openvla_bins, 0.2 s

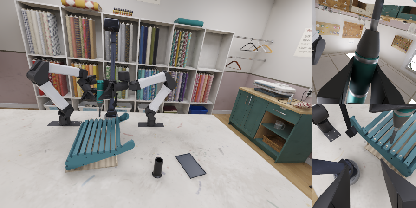R -387 -42 961, 62 78 -10, -41 20 -89, 62. L -337 -37 826, -68 25 -69, 73 36 -59, 37. Camera 556, 11 -92 -37

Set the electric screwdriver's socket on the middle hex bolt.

128 128 128 128 128 128 211 128 128 128 128 128 128 93
